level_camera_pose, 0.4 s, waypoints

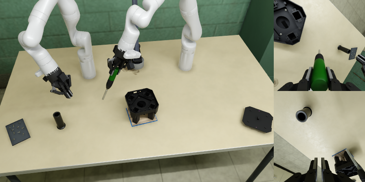R -344 878 807, 38 91 -18, 45 -1 89, 8. L -114 819 907, -38 92 -8, -76 -36 -54, 31. Camera 1121, 0 73 68, 100 1 0
R414720452538591482545499589008 L472705477462592492424464446031

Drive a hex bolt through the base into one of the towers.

R398729447526594478565499576009 L473709481452588494415452480021
